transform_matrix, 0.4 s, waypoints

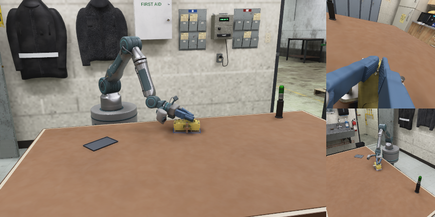R 270 673 74, 4 95 -30, 100 -4 -2, 6. Base. Camera 1638 1038 550, -89 -35 -28, -36 93 -2
matrix: 0.027 0.999 0.035 0.270 0.302 -0.042 0.952 0.673 0.953 -0.016 -0.303 0.074; gripper: 0.006
base: 0.000 0.000 0.000

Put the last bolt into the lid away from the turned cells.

matrix: 0.031 0.999 0.043 0.270 0.302 -0.051 0.952 0.673 0.953 -0.016 -0.304 0.074; gripper: 0.020
